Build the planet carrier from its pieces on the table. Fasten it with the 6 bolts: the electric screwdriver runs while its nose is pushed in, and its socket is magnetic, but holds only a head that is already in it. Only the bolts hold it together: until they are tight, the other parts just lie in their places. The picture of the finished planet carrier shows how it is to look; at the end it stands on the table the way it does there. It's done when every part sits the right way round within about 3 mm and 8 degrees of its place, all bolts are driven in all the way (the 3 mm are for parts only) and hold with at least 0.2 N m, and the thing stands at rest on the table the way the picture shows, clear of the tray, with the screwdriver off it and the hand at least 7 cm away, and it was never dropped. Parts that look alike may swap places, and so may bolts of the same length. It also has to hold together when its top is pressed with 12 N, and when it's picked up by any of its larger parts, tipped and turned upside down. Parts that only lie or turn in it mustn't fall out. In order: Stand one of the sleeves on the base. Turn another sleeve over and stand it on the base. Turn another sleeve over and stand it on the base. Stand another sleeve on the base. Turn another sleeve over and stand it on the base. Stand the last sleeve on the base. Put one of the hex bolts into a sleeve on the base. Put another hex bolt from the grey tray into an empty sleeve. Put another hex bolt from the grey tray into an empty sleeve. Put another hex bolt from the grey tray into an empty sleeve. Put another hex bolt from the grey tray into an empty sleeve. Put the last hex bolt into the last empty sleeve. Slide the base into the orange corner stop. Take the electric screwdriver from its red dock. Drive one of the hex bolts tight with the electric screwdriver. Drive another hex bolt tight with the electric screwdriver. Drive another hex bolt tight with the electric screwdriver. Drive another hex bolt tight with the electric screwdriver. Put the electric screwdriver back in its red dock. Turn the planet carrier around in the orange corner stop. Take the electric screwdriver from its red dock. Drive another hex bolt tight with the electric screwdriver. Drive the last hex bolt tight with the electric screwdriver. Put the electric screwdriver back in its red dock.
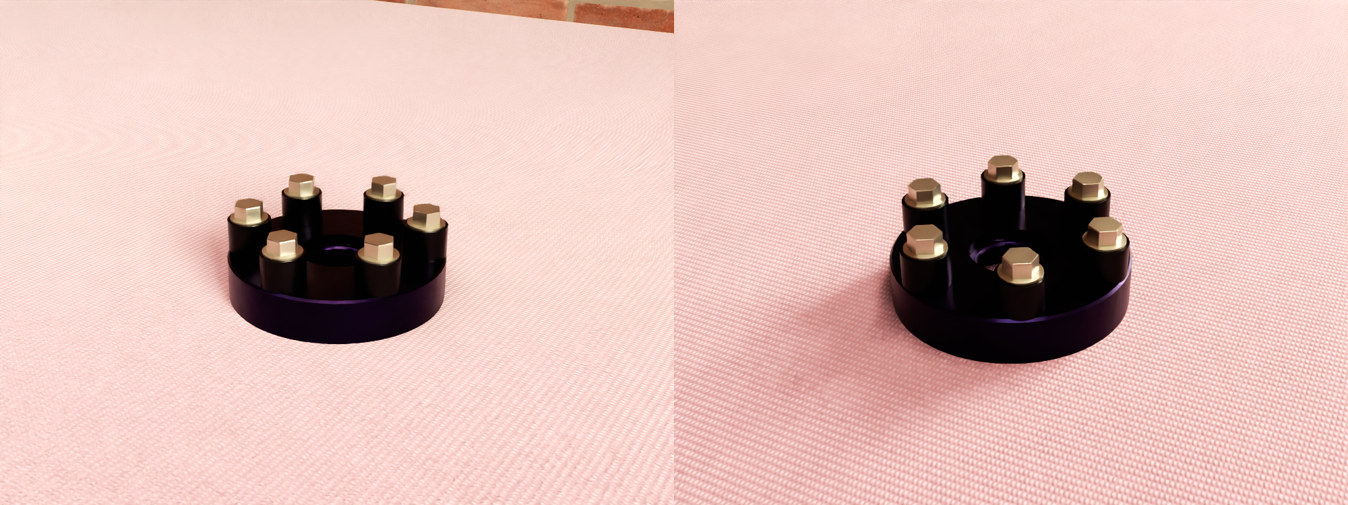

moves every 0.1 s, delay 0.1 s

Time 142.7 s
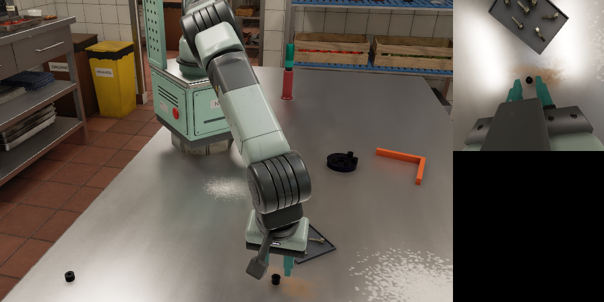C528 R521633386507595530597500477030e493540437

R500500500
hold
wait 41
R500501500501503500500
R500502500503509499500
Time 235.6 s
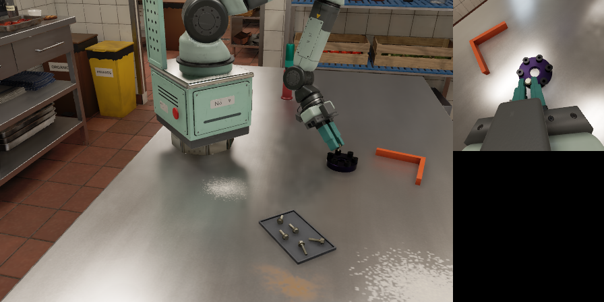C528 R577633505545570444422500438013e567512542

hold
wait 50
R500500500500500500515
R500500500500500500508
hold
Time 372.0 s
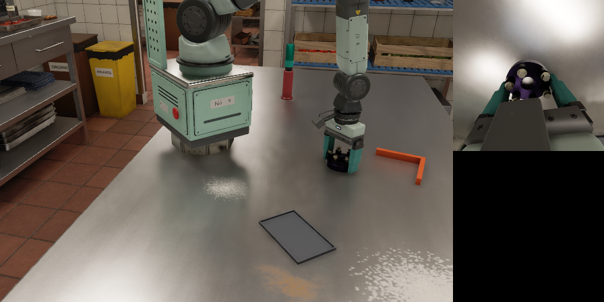C528 R577641496500600500553500415083e558503497

R500498500
R500497499
R500494499
R503493499
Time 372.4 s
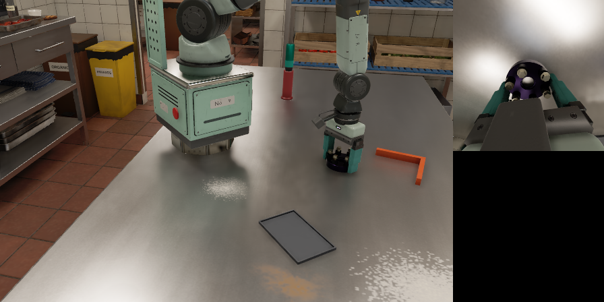C528 R577640496500600500553500415083e557503497

R506495500500501500500
R511495499500503500500
R517496499500504499500
R523496497500504499500
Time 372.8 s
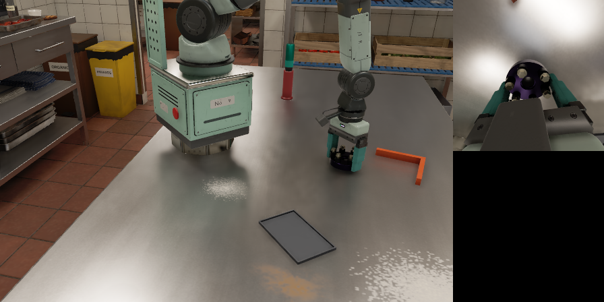C528 R580639495500600500551500414083e557502497

R525498497500504500500
R526498497500505500500
R525498498500505499500
R526498497500505499500
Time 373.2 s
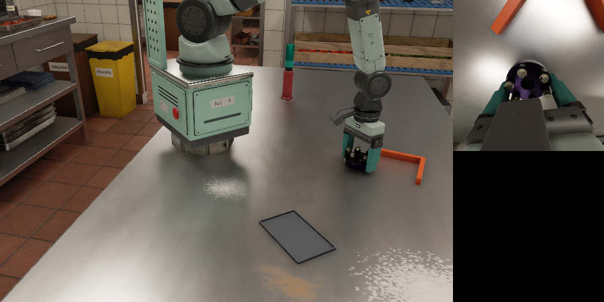C528 R591639494500600500545500411083e558505495

R526498497500505499500
R526498497500506500500
R526498497500506500500
R525498497500505499500
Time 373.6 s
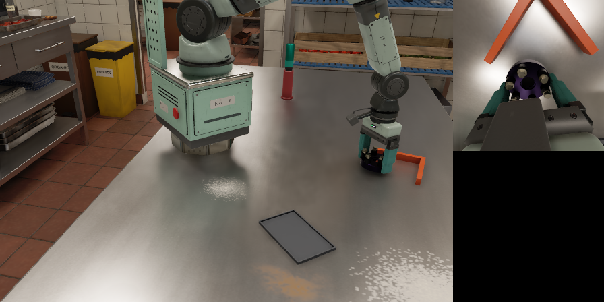C528 R603639493500600500537500407083e561511495

R525498498500505499500
R523497498500504500500
R519498498500503500500
R513498498500503499500
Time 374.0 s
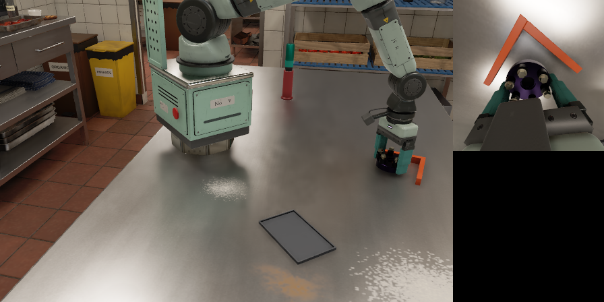C528 R612639492500600500532500405083e563515496

R508498500
hold
hold
R500498499
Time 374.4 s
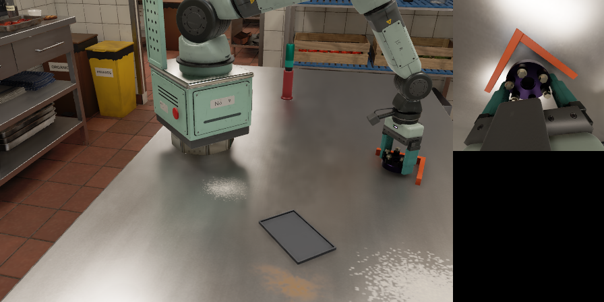C528 R614639492501600500529500404083e564517496

hold
hold
hold
hold
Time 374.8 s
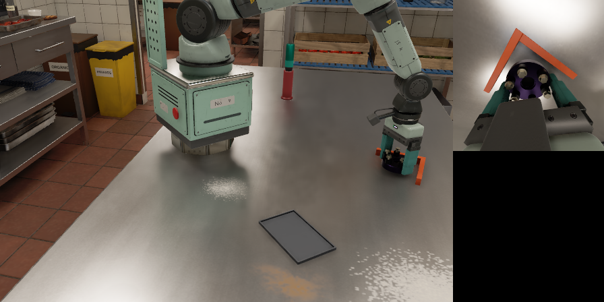C528 R614639492501600500530499404083e563517496

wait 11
R503499501
R506500502
R507500503
R506500502
R504500501
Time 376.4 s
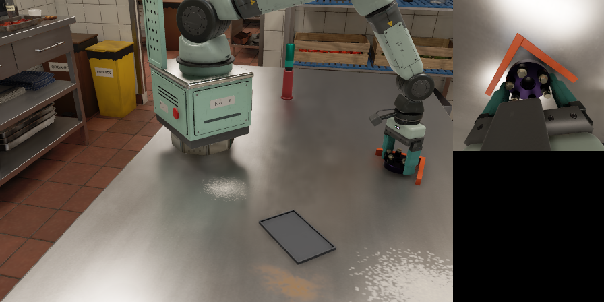C528 R616640492501600500530500404083e565519497

R504500500
R504499500
R503499501
hold
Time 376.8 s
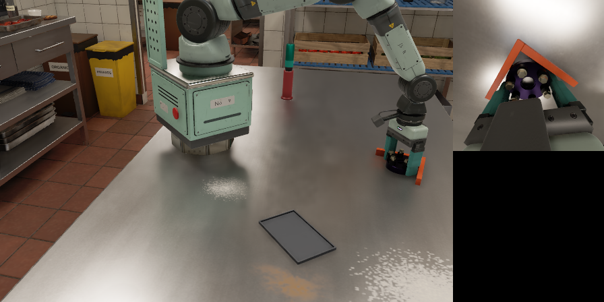C528 R618641493501600500530499404083e565520497

hold
hold
hold
hold
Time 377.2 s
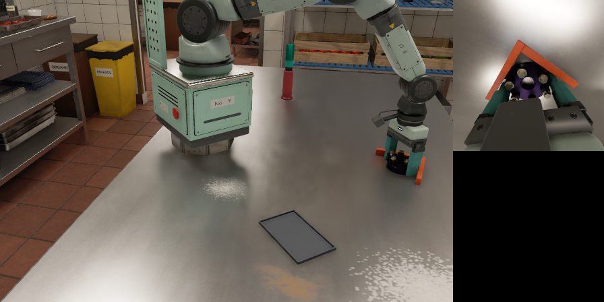C528 R618641493501600500529499404083e565520497

hold
hold
hold
hold
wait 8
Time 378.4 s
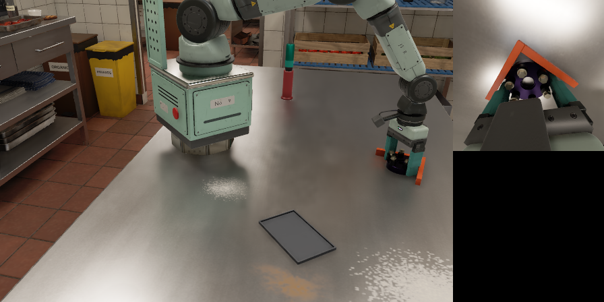C528 R618641493501600500529499404083e565520497

hold
hold
hold
hold
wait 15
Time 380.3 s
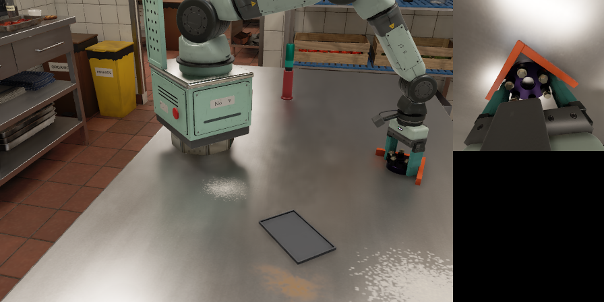C528 R618641493501600500529499404083e565520497

hold
hold
hold
hold
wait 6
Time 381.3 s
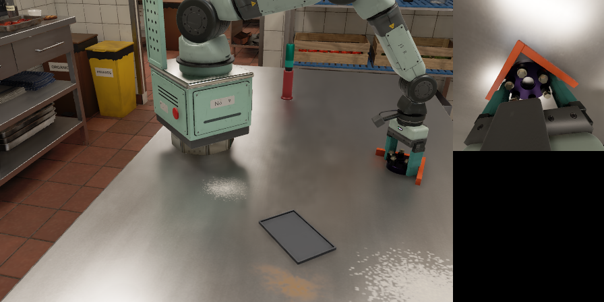C528 R618641493501600500529499404083e565520497

hold
hold
hold
hold
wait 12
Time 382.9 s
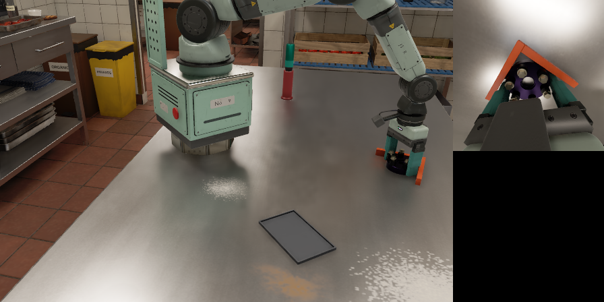C528 R618641493501600500529499404083e565520497

hold
hold
hold
hold
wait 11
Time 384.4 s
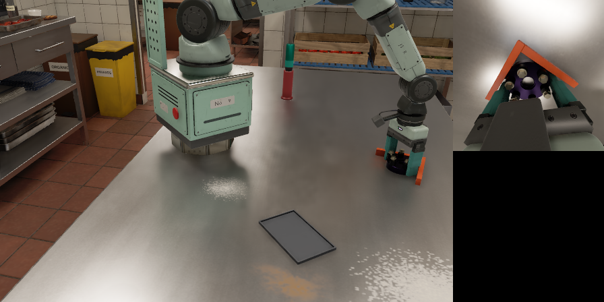C528 R618641493501600500530499404083e565520497

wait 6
R501500501500500500514
R501500501500500500505
hold
hold
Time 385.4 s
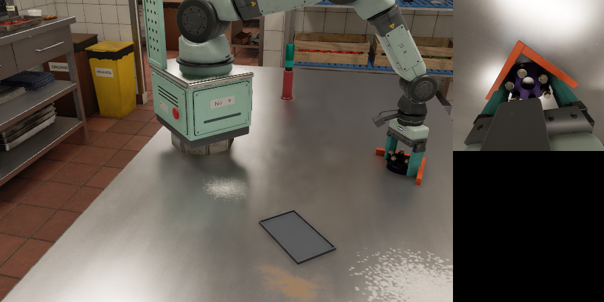C528 R618641493500600499530499404086e565520497

hold
R499499500
R498497500
R499492500
R501487501
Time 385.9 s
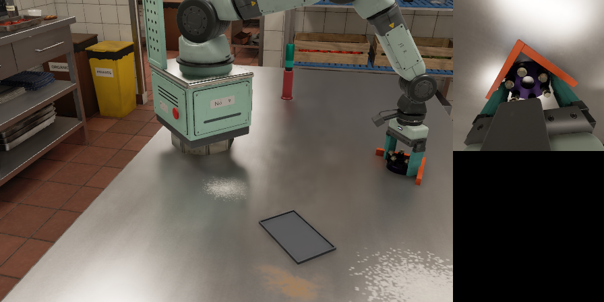C528 R618639493501600499530499404088e565519497

R501478502
R500470503
R497473510501499500500
R492484517501498501474e493483504
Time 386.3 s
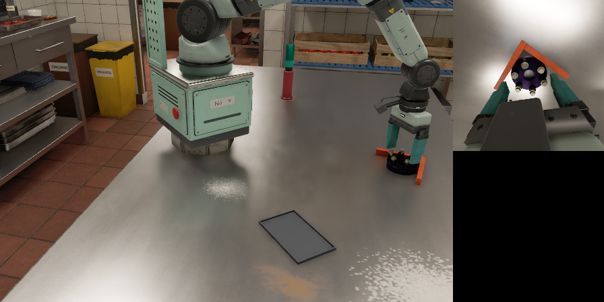C528 R618629494501600499530499405088e562511498

R487487530501496500500
R483485539500495500500
R481482545500494500500
R480482547500494501500
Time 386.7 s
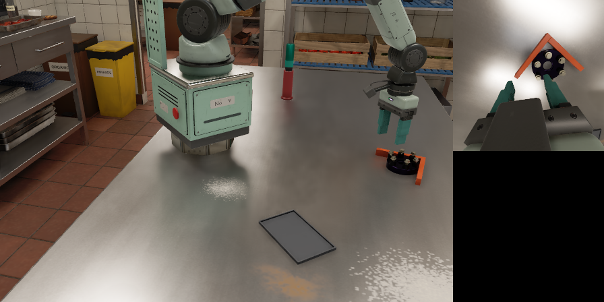C528 R612624507501600500536499407062e560504503

R480482548500494501500
R479482550500493500500
R479482548500493500500
R479482547500494501500
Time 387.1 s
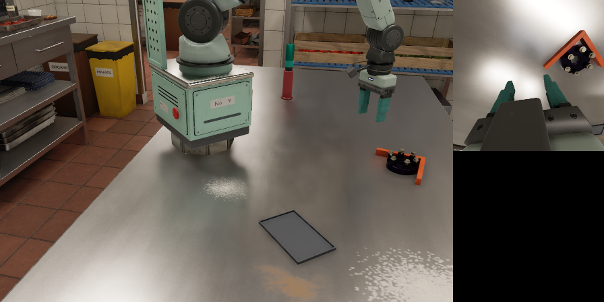C528 R602615530501600499546499411062e555491518

R479481549501494501500
R479481549501493500500
R479481549500493500500
R479481549500493500500e486486523
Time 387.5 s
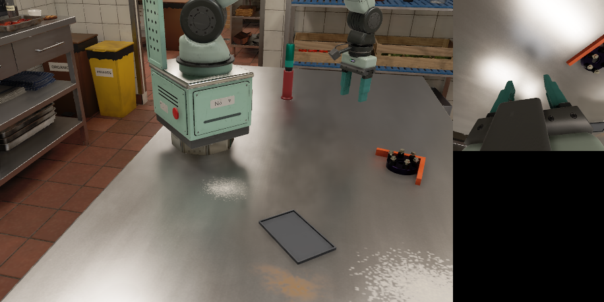C528 R594608548501600500553500415062e551485527

R479482547500494501500
R479482547500494501500
R479482548500494500500
R479482548500494500500
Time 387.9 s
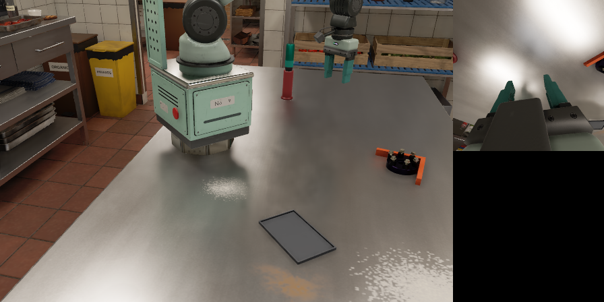C528 R584599571500600500561499421062e543478540

R480482547500493500500
R481482548500493500500
R481482549501494500500
R480482550501494500500
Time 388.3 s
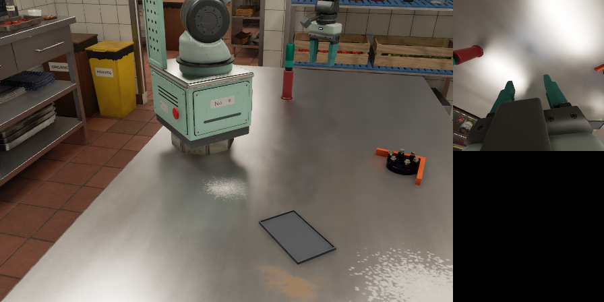C528 R576592591501600500568499427062e537475549

R479483549500493501500
R479482548500493501500
R480482548500494500500
R480482549500494500500e494504519
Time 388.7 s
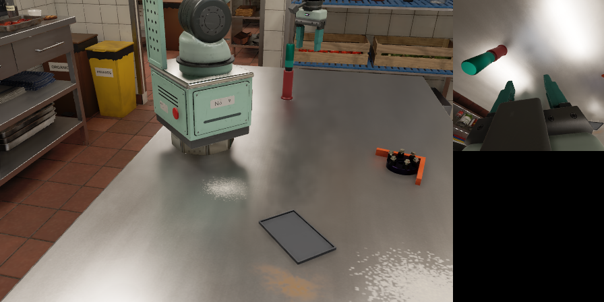C528 R567584611500600500575500434062e533475557

R480483548500494500500
R481486544500494500500
R484496536501495500500
R489507526501496500500
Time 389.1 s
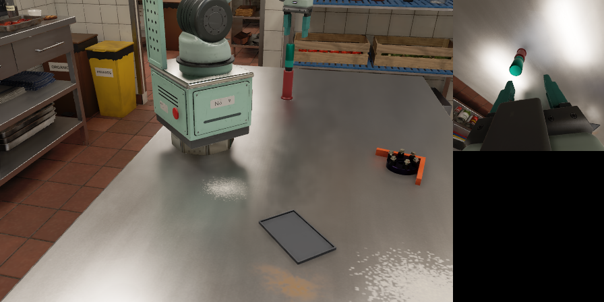C528 R560579628500600500580500440062e531477564

R495511515
R498509506
R500505502500500500500
hold
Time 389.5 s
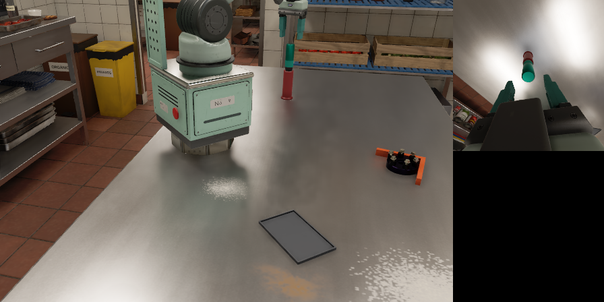C528 R558583634500600500581500442062e532481570

hold
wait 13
R500500500500500500484
R500503500
R500509500
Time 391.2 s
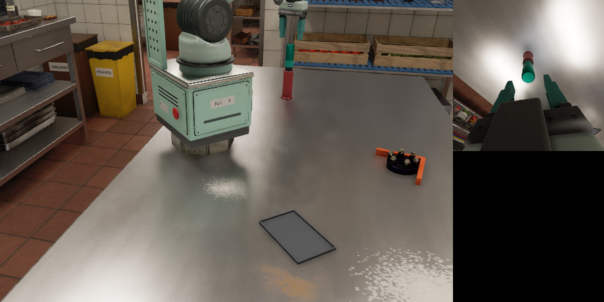C528 R558583634500600500581500442055e532481570

R500519500
R501529501
R501533501
R500532501
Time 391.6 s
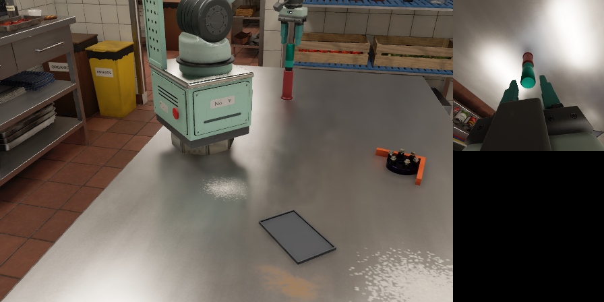C528 R558592634500600500581500442046e535486573

R500529500
R500528500
R500524500
R499520499
